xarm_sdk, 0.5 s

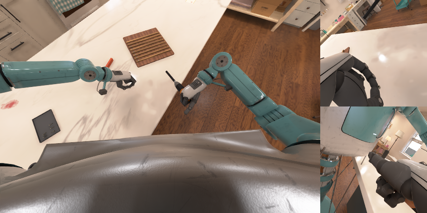R 311 -125 92, -33 21 -92, -34 88 33, 0, tips 66 94 79, 22 38 61, 5 35 57. L 473 144 35, -3 -8 -100, -54 84 -5, 0, tips 18 -40 106, 21 -52 108, 7 -45 63. Base. Head -4 68. Camera 135 -4 550, 37 -3 -93, -7 -100 0
right.set_servo_cartesian([311.0, -125.1, 91.6, 160.5, -12.9, -154.3])
right.set_gripper_position(0)
right.move_thumb(66.5, 94.1, 79.4)
right.move_index(22.2, 37.7, 60.6)
right.move_middle(4.8, 35.2, 57.0)
left.set_servo_cartesian([473.0, 144.2, 35.1, -176.8, -4.1, -147.8])
left.set_gripper_position(0)
left.move_thumb(18.0, -39.7, 106.2)
left.move_index(20.8, -51.7, 108.1)
left.move_middle(6.8, -45.3, 62.8)
base.move(0.0, 0.0, 0.0)
head.move(-3.9, 68.0)

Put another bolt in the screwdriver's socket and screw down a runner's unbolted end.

right.set_servo_cartesian([261.1, -26.6, 73.2, 149.2, -11.7, -144.1])
right.move_thumb(63.5, 95.9, 79.0)
right.move_index(22.7, 39.9, 58.7)
right.move_middle(5.0, 39.0, 55.0)
left.set_servo_cartesian([483.4, 152.8, 47.6, -178.8, -15.1, -147.0])
left.move_thumb(18.6, -44.8, 103.6)
left.move_index(20.7, -46.3, 104.8)
left.move_middle(6.8, -45.4, 63.4)
base.move(0.2, -0.1, 0.0)
